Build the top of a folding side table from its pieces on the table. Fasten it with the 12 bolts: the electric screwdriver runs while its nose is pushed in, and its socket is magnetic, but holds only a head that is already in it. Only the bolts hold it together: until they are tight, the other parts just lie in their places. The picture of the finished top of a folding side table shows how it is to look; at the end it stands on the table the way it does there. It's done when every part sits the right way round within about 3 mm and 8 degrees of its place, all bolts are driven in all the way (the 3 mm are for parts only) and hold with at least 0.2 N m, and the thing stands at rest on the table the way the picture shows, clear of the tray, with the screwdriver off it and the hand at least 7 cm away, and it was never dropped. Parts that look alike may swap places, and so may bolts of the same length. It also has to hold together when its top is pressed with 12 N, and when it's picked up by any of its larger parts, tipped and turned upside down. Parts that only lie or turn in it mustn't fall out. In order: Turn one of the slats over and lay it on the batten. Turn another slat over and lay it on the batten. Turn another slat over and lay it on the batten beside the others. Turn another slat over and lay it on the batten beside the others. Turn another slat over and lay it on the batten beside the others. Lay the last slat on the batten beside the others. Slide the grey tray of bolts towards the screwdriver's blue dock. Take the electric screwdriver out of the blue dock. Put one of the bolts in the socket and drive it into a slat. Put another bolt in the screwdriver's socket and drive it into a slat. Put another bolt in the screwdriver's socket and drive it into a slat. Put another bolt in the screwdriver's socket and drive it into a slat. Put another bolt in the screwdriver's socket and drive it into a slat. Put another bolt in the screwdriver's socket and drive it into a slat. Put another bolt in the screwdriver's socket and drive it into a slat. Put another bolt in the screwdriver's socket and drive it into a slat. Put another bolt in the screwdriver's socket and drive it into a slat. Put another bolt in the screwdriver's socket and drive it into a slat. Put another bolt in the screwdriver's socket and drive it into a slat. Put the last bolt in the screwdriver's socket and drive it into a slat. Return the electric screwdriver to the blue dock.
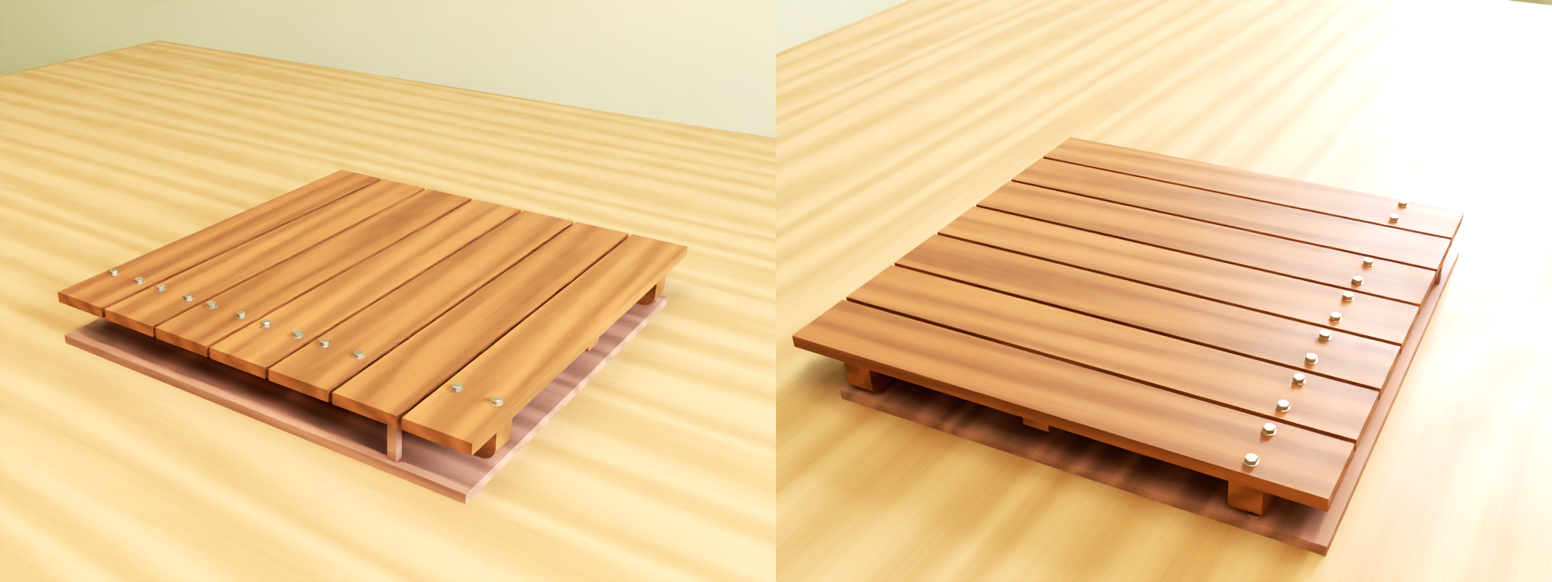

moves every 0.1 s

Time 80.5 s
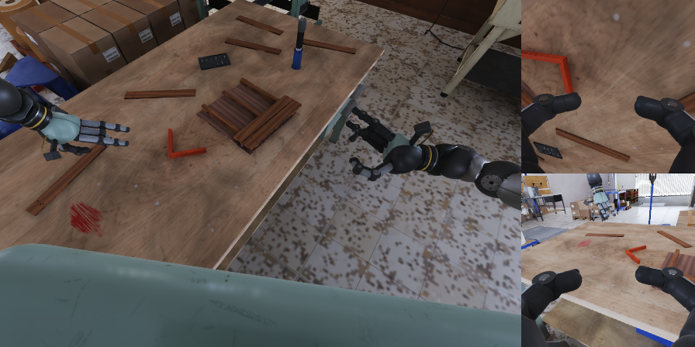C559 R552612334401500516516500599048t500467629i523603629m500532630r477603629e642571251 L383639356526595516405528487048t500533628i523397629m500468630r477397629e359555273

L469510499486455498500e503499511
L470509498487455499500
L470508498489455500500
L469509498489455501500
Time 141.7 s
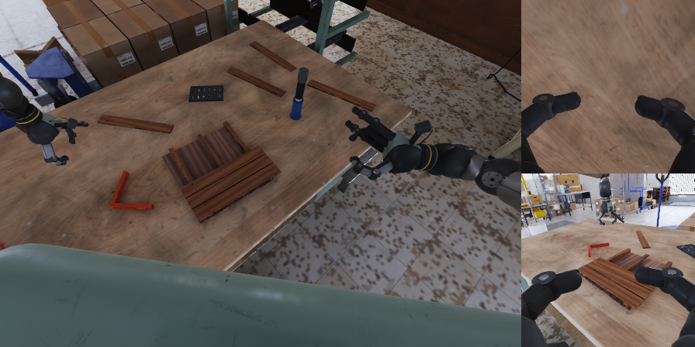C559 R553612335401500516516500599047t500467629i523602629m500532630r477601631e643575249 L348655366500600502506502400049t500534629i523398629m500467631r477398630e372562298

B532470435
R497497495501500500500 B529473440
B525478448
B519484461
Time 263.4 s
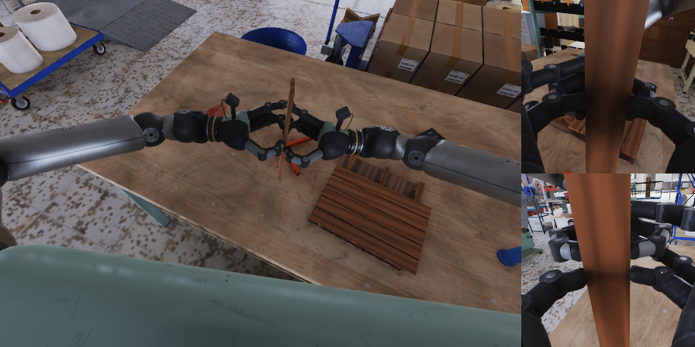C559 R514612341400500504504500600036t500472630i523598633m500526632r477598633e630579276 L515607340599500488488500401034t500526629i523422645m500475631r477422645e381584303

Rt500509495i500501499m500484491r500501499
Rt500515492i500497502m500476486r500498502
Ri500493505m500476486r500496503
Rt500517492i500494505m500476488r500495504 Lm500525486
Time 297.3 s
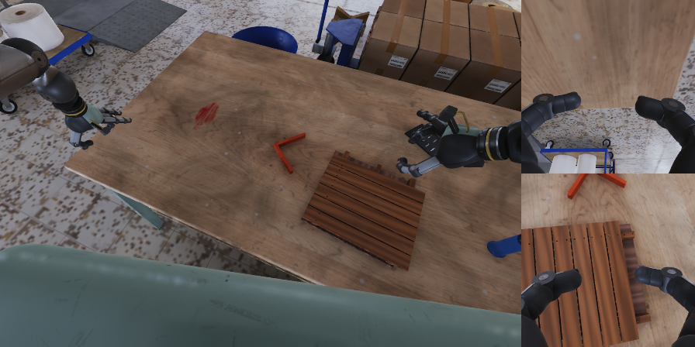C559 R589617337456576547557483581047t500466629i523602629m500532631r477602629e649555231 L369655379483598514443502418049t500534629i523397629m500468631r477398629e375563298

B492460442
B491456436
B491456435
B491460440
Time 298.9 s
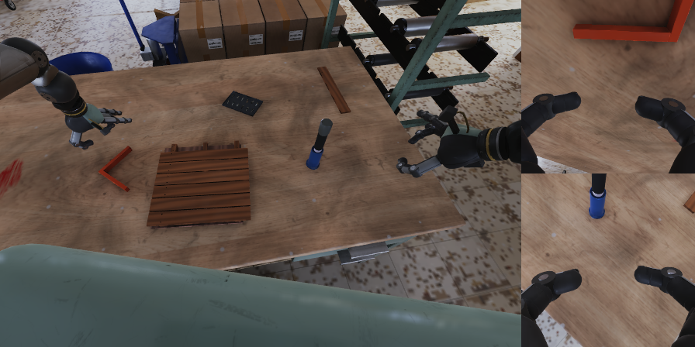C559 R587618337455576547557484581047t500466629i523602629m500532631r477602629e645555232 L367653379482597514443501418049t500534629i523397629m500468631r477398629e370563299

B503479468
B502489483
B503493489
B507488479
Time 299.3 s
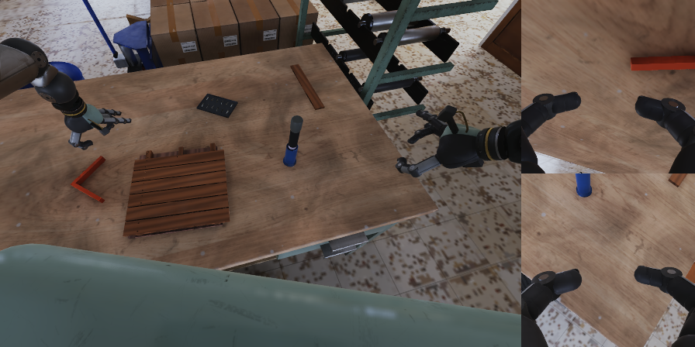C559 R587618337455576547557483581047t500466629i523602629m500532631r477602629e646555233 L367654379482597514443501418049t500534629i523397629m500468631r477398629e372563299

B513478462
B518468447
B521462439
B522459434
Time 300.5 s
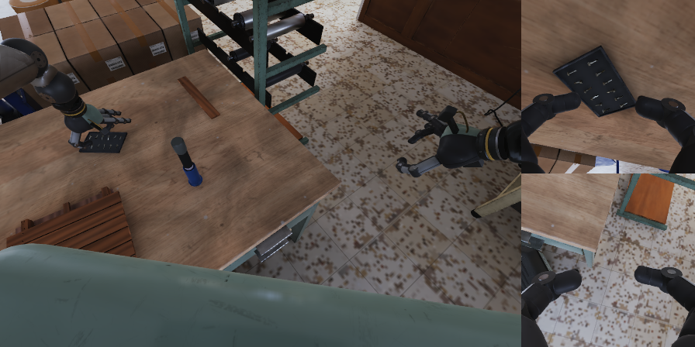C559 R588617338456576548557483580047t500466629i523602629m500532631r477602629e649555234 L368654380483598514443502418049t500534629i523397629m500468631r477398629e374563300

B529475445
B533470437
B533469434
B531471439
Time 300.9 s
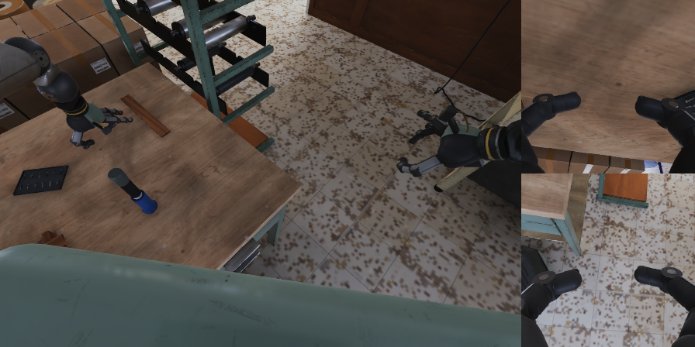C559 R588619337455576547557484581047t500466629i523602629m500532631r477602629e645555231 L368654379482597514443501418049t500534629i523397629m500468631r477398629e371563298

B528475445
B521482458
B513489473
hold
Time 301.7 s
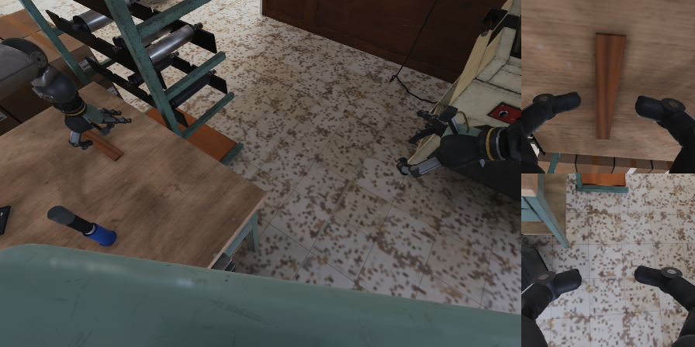C559 R588617337455576548557483580047t500466629i523602629m500532631r477602629e647555233 L368654379483597514443502418049t500534629i523397629m500468631r477398629e373563300

hold
hold
hold
hold
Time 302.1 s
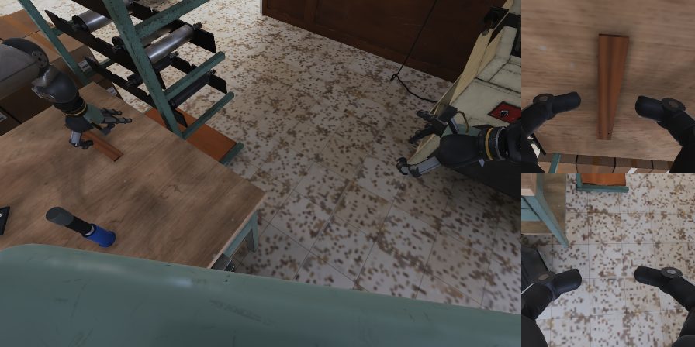C559 R588618337455576547557483581047t500466629i523602629m500532631r477602629e646555232 L367654379482597514443501418049t500534629i523397629m500468631r477398629e372563299

hold
hold
hold
hold
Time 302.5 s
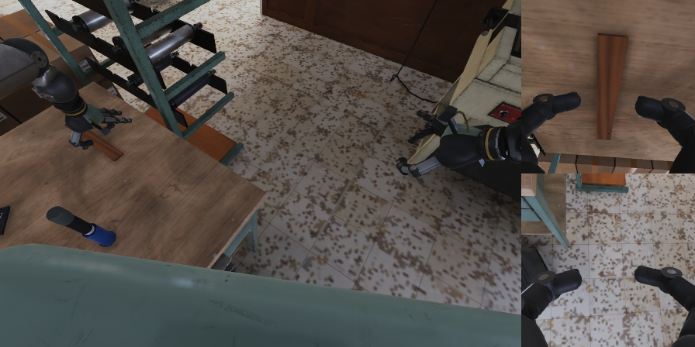C559 R588618337455576547557483581047t500466629i523602629m500532631r477602629e646555232 L368654379482597514443501418049t500534629i523397629m500468631r477398629e372563299

hold
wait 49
L500503499
L499508500
L498517500
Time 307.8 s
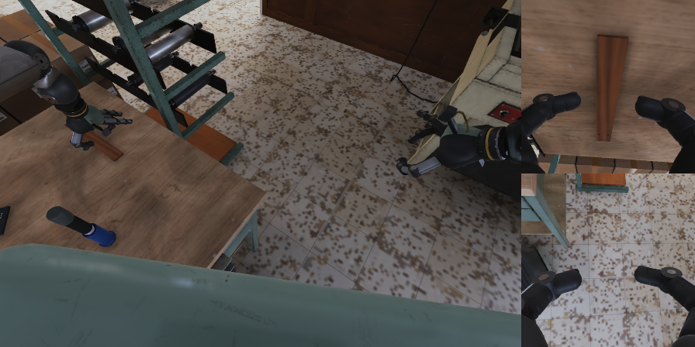C559 R588618337455576547557483581047t500466629i523602629m500532631r477602629e646555232 L367656380482597514443501418049t500534629i523397629m500468631r477398629e372564300

L497526500500499500500
L496532500
L497531500
L498527499500500501500
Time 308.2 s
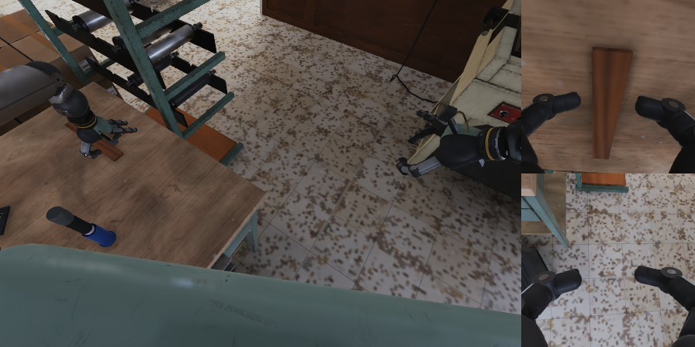C559 R588618337455576547557483581047t500466629i523602629m500532631r477602629e646555232 L366667380482598513443501418049t500534629i523397629m500468631r477398629e375570302

L499521499
L500514499
L501508499
L500503499
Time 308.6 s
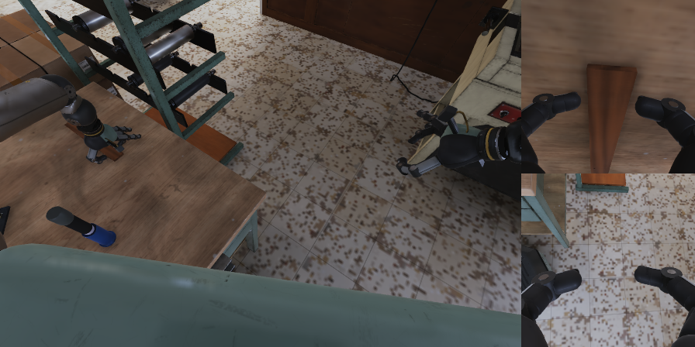C559 R588618337455576547557483581047t500466629i523602629m500532631r477602629e646555232 L366676380482597513443500418049t500534629i523397629m500468631r477398629e378573304

hold
L500499499
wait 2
L500500499
L500502499
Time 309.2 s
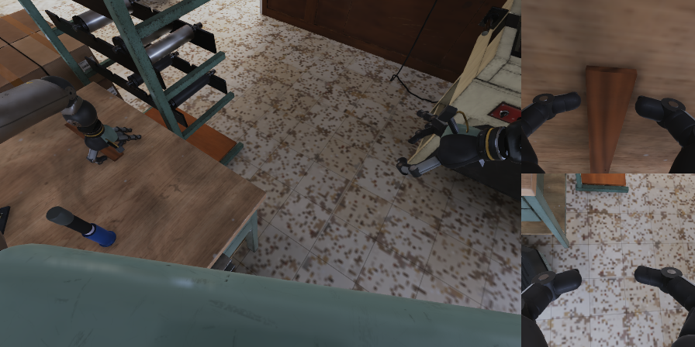C559 R588618337455576547557483580047t500466629i523602629m500532631r477602629e646555232 L366677380482597513443501418049t500534629i523397629m500468631r477398629e378573304

L500504499
L500504499
L500505499i500499499
L500499499i500499499
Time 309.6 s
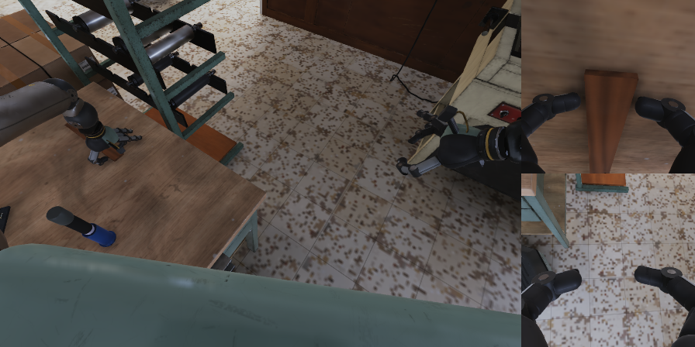C559 R588618337455576547557483580047t500466629i523602629m500532631r477602629e646555233 L365678380482597514443501418049t500534628i523397628m500467630r477398629e378574304

hold
L500499500i500501501m500501500
hold
Li500501501
Li500500499
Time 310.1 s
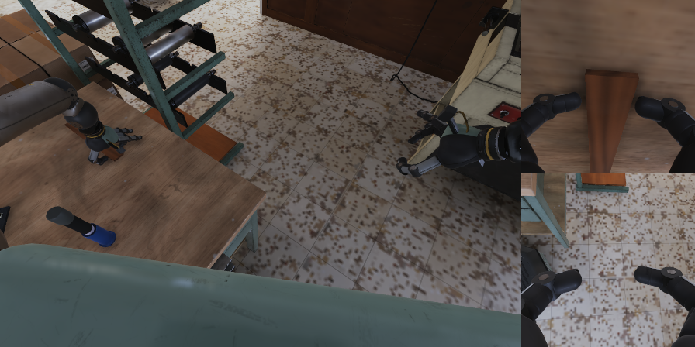C559 R588618337455576547557483581047t500466629i523602629m500532631r477602629e646555232 L366678380482597513443501418048t500534629i523396628m500468630r477398629e378574304

Li500499499
L500500499i500499499
L500502499t500499500i500501500m500501500
L500502499t500496500m500504500
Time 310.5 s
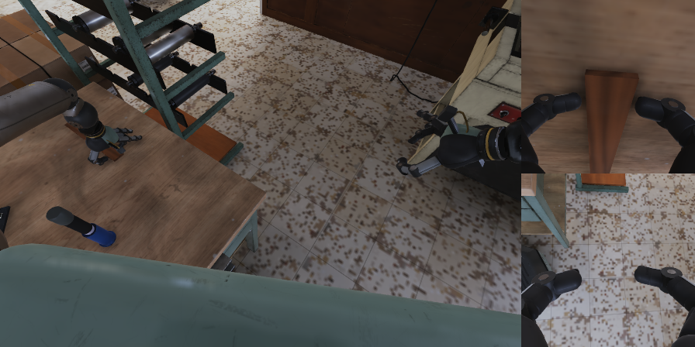C559 R588618337455576547557483581047t500466629i523602629m500532631r477602629e646555232 L366678380482597513443501418048t500534629i523396628m500468630r477398629e378574304

L499502499t500492500m500508500
L499503499t500490500m500511500
Lt500488500m500510500
Lt500496499i500501501m500506497r500501502
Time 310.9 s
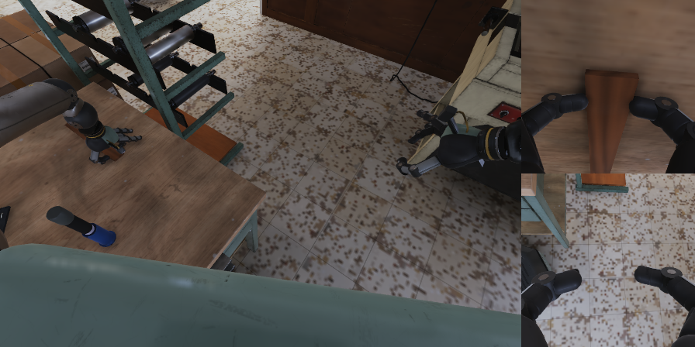C559 R588618337455576547557483580047t500466629i523602629m500532631r477602629e646555233 L365678381482597514443502418036t500528629i523398630m500474631r477398629e378574304

L499503499t500491496i500503503m500516492r500505504
Lt500486493i500506505m500524486r500506505
Li500509507r500509507
Lt500484493i500508507m500524488r500506504
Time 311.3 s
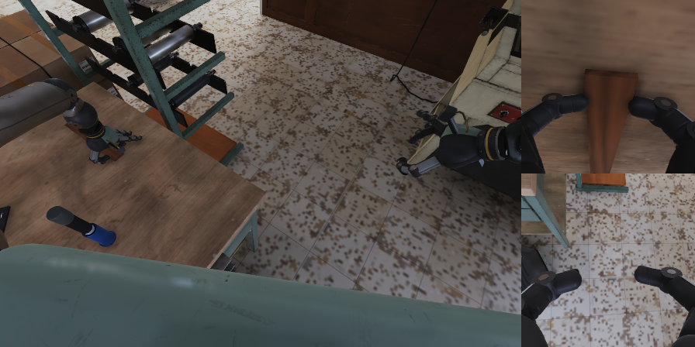C559 R588618337455576547557483580047t500466629i523602629m500532631r477602629e646555233 L365678381482597514443502418035t500528629i523398630m500475630r477407637e378574304

Li500506505r500503502
Li500506505r500501500
Li500507506
L500503498i500506505
L503501496t500483492i500507505
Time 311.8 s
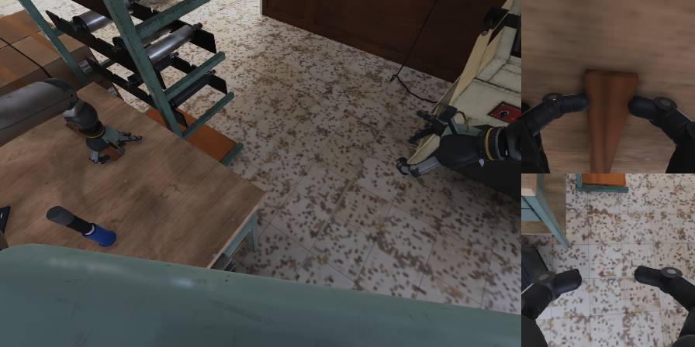C559 R588618337455576547557483581047t500466629i523602629m500532631r477602629e646555233 L366678381482597514443502418035t500528629i523399631m500475630r477412641e378574304

L507500492i500509507r500499499
L515501486i500510508
L522502481498500501500i500509507r500497498
L527503478
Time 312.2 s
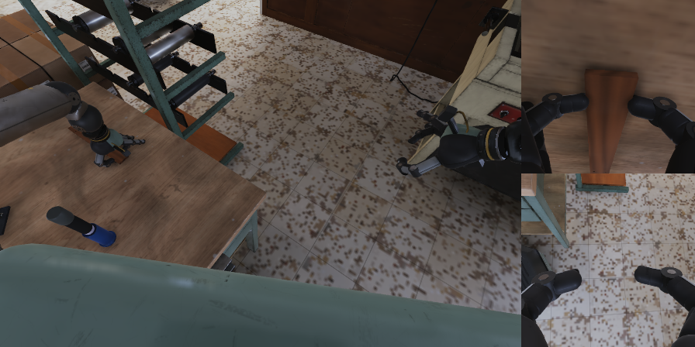C559 R588618337455576547557483581047t500466629i523602629m500532631r477602629e646555233 L373677376483597515445503416034t500527629i523404635m500475630r477416643e375573300

L528503477
L528503477
L528503478
L529503478
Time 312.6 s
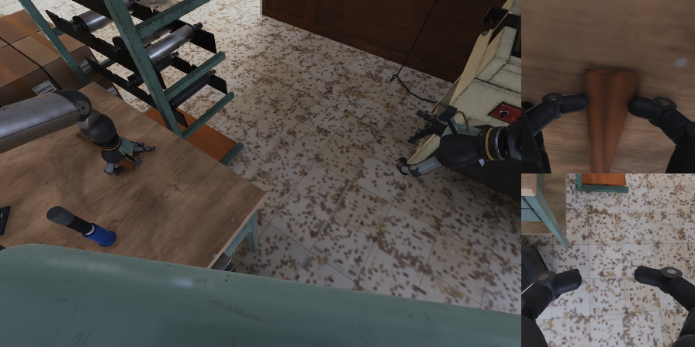C559 R588618337455576547557483581047t500466629i523602629m500532631r477602629e646555233 L383677368483597515445503416034t500527629i523405635m500475630r477415643e372573296

L530503477
L528503478
L527503479
L522503482
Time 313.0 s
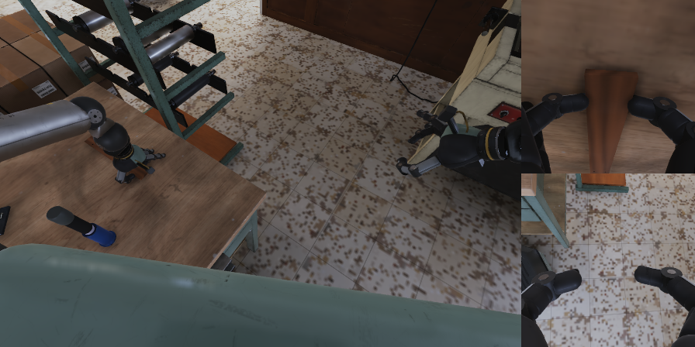C559 R588618337455576547557483581047t500466629i523602629m500532631r477602629e646555233 L395677360483597515445503416034t500527629i523405635m500475630r477415643e371573295

L519503485
L513503488e504500506
L508503491
hold
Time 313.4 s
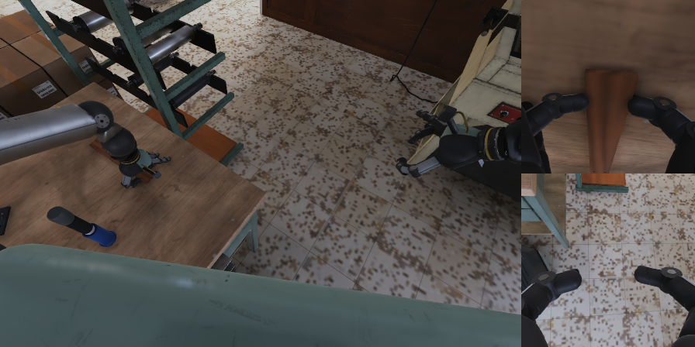C559 R588618337455576547557483580047t500466629i523602629m500532631r477602629e646555233 L400678357483597515445503416034t500527629i523405636m500475630r477415642e371573295

L502503496
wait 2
Lm500524488
Lt500490495i500502502m500514494r500498499
Lt500499500i500501500m500502500r500499500
Lt500501500i500500501m500499500
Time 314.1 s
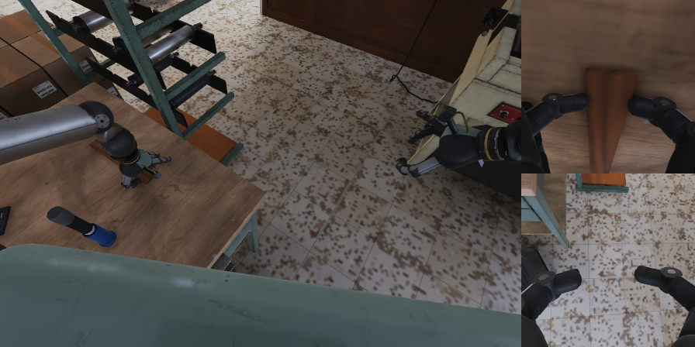C559 R588618337455576547557483581047t500466629i523602629m500532631r477602629e646555233 L400678356483597515446503416034t500527629i523404635m500475630r477415642e371573295

Li500501500
Lt500502500i500501501m500499500r500501500
Lt500502500i500498499m500498500r500502501
Lt500506500i500498498m500495500r500501501
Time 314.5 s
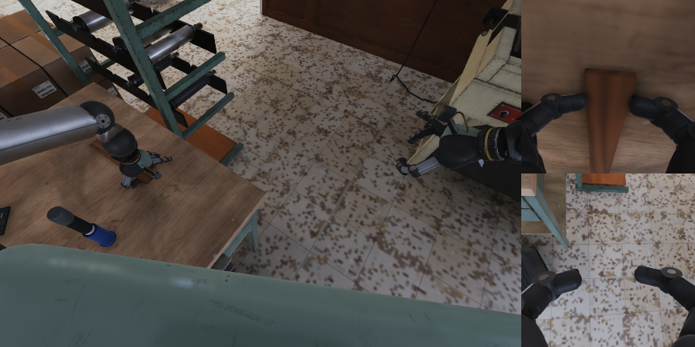C559 R588618337455576547557483580047t500466629i523602629m500532631r477602629e646555233 L400678356483597514445502416037t500528629i523402633m500474630r477415642e371573295

Li500499500m500493500r500493496
Li500501501m500494500r500491494
Lm500497500r500484488
L501498499i500498498m500500501r500492494
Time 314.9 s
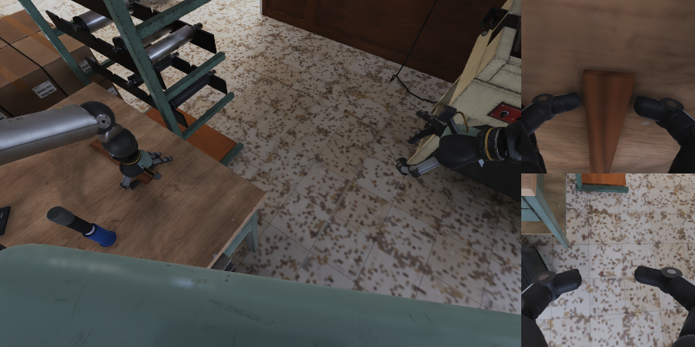C559 R588618337455576547557483580047t500466629i523602629m500532631r477602629e646555233 L400678356482597514445502417048t500533629i523400632m500467630r477407637e371573295

L501494499i500497497m500501500
L496491503499501500500i500496496r500496496
L485491509498501497500r500496496
L474493515496501495500
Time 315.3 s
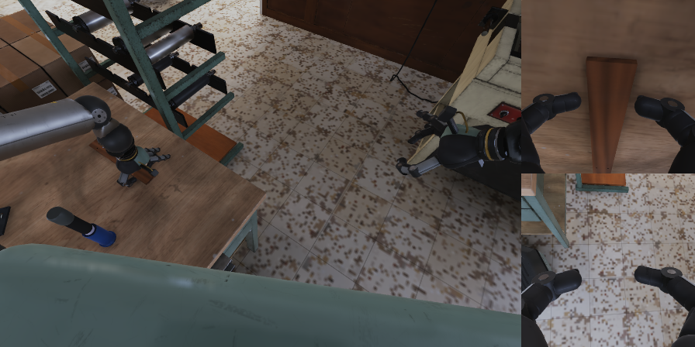C559 R588618337455576547557483581047t500466629i523602629m500532631r477602629e646555232 L397675358484598512444501417048t500534629i523400631m500468630r477402633e370572295

L466497522494500493500
L464499524494500492500r500493494
L468500521495501493500i500498498
L473499517497501495500r500496496
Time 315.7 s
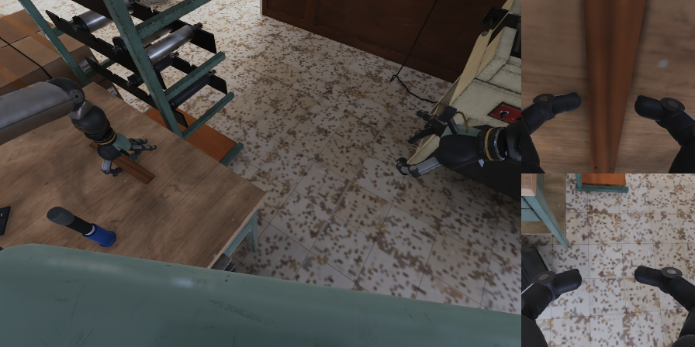C559 R588618337455576547557483580047t500466629i523602629m500532631r477602629e646555232 L383675367495600503443500418048t500534629i523400631m500468630r477399631e374572299

L479498514497500496500i500496497
L483499509498500497500
L490499506499500498500i500497497r500499499
L494499503i500499499
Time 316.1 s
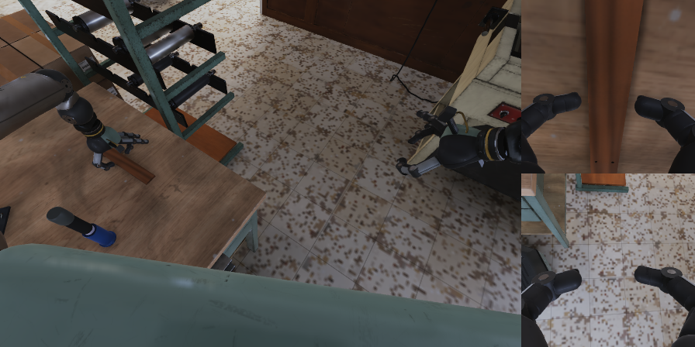C559 R588618337455576547557483581047t500466629i523602629m500532631r477602629e646555232 L376675372500600500443500418048t500534629i523397629m500468630r477398629e378573304

hold
hold
hold
hold
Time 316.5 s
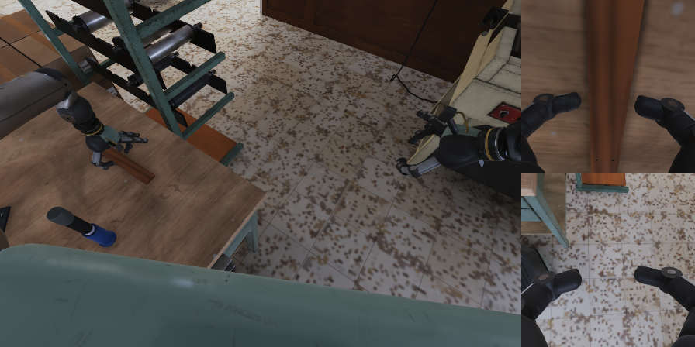C559 R588618337455576547557483581047t500466629i523602629m500532631r477602629e646555232 L375675372500600500443500418048t500534629i523397629m500468630r477397629e379573305

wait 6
L500500499
L499503500500499500500
L498504500500498500500
L499504500
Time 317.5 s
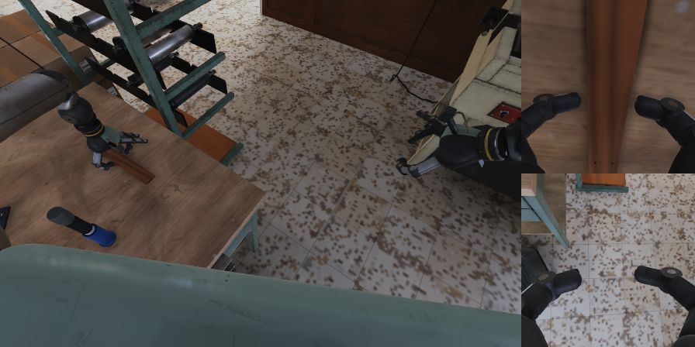C559 R588618337455576547557483581047t500466629i523602629m500532631r477602629e646555232 L375676373500600500444500417048t500534629i523397629m500468630r477397629e380574306

L499504499500499500500
L499505499500499500500
L499505499
L500505499
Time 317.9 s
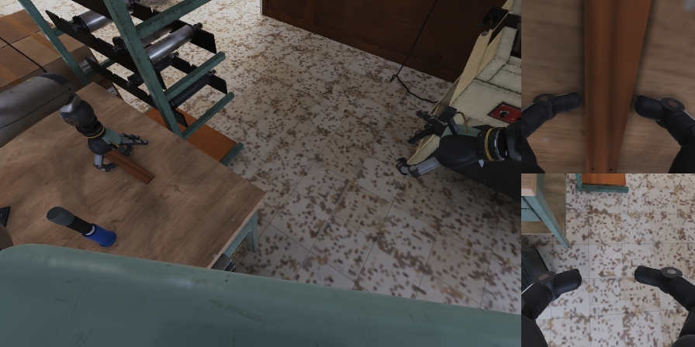C559 R588618337455576547557483581047t500466629i523602629m500532631r477602629e646555232 L374679373500600500445500416048t500534629i523397629m500468630r477397629e381575306

L500504499
L500499499
Lm500500501
hold
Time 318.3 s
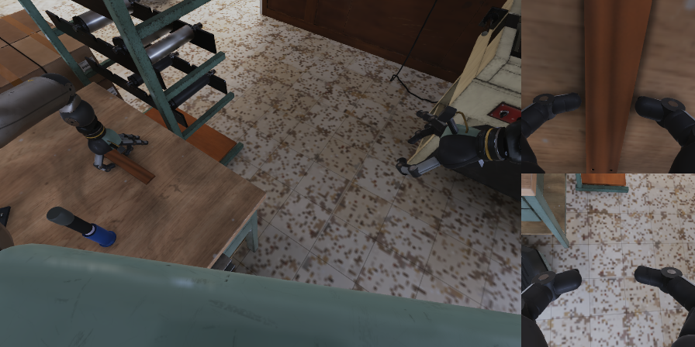C559 R588618337455576547557483581047t500466629i523602629m500532631r477602629e646555232 L374679373500600500445500416048t500534629i523397629m500468630r477397629e381575307

hold
hold
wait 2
L501500499500499500500t500496500m500504500
Lt500493500m500508500
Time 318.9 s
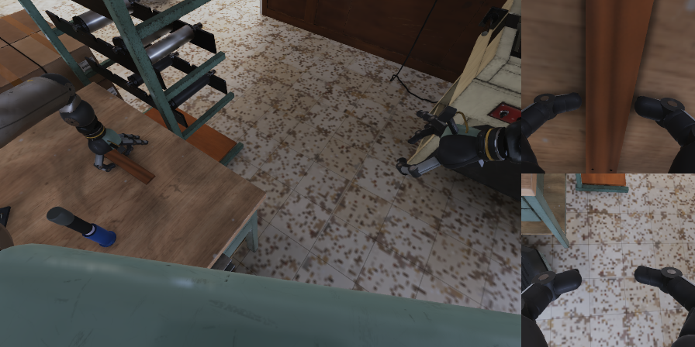C559 R588618337455576547557483581047t500466629i523602629m500532631r477602629e646555232 L374679373500600500446500416047t500534629i523397629m500468630r477397629e381575306

Lt500490500m500511500
L500501498t500489500m500511500
Lt500496498i500502501m500505498r500501501
L500501499t500491496i500506505m500515493r500504504
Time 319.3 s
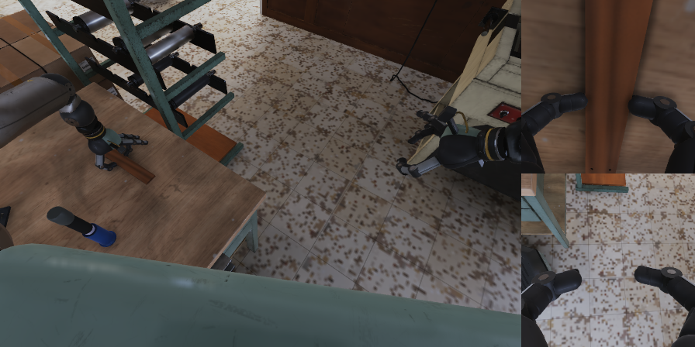C559 R588618337455576547557483580047t500466629i523602629m500532631r477602629e646555233 L374679373500600500446500416036t500528630i523398630m500474631r477398629e381575307

Lt500486492i500506505m500523486r500506505
Lt500485493i500506505m500524487r500506505
Lt500484493i500506505m500525488r500506505
Li500506505m500524488r500506505
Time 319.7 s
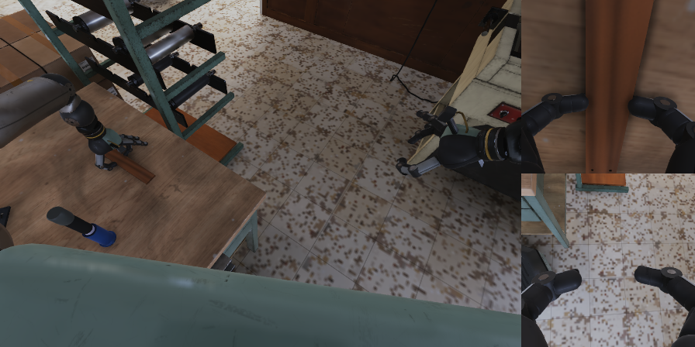C559 R588618337455576547557483581047t500466629i523602629m500532631r477602629e646555233 L374679373500600500446500416035t500527629i523402633m500475630r477401633e381575307

Lt500484492i500506505r500506505
Li500506505r500506505
Li500506505r500507505
Li500506505r500508506
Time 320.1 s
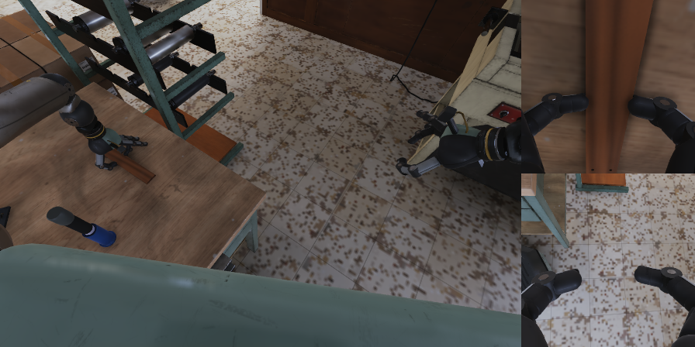C559 R588618337455576547557483581047t500466629i523602629m500532631r477602629e646555233 L374678373501600501446501416035t500527629i523404635m500475630r477404635e380575306

L499500497i500508506r500508506
L499497497r500507505
L499491497
L499484497
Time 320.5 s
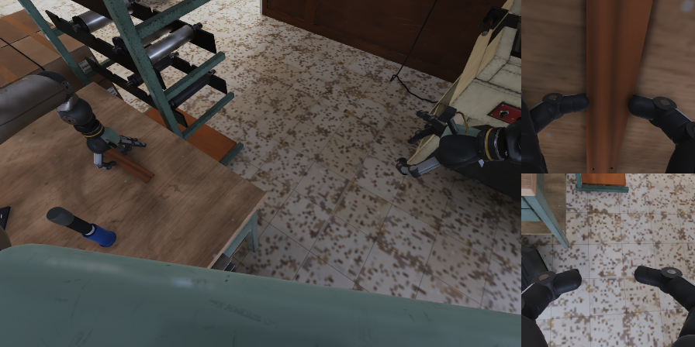C559 R588618337455576547557483581047t500466629i523602629m500532631r477602629e646555232 L374676373501600500446500416034t500527630i523410639m500475630r477412640e380574305

L500473498
L500464498500499500500r500499499
L498463489499493500500
L495468477498484499500
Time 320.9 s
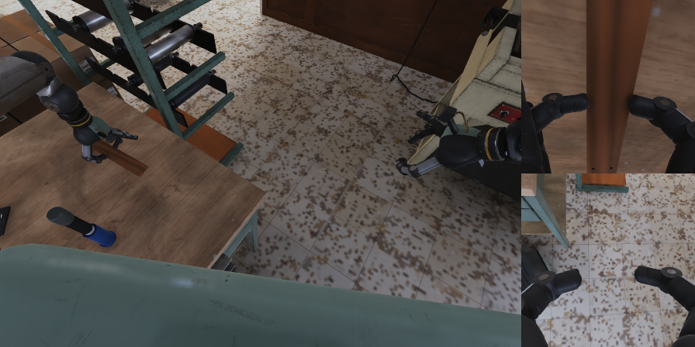C559 R588618337455576547557483581047t500466629i523602629m500532631r477602629e646555232 L374664371500600500450500414034t500527630i523411640m500475630r477415642e375569302

L492477468498478499500
L491486463497475499500
L490491461497473499500
L490492462497473499500t500483491
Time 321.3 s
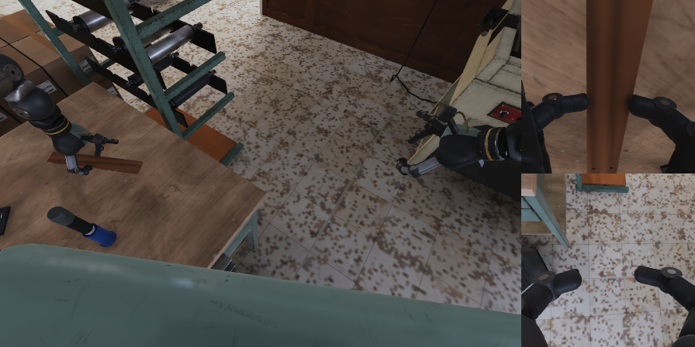C559 R588618337455576547557483581047t500466629i523602629m500532631r477602629e646555232 L370656354502600496489497401034t500527630i523411640m500475630r477416643e366564289

L491493462496474499500
L491492462496473499500
L491492463496474499500m500523489
L491493465496475499500
